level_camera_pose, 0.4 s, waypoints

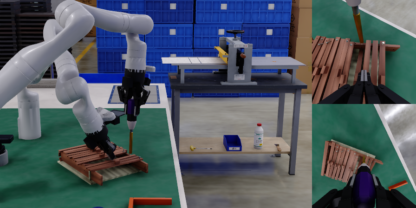R -87 445 1701, -8 99 -10, 84 2 -54, 34. L -163 592 1621, 34 85 41, 68 8 -73, 0. Camera 669, 0 24 97, 100 0 0
R478611675492599490584502446034 L459648655534585541568508427000

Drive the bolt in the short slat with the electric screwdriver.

R479611676488599488584504446000 L459651656533585541568509427000
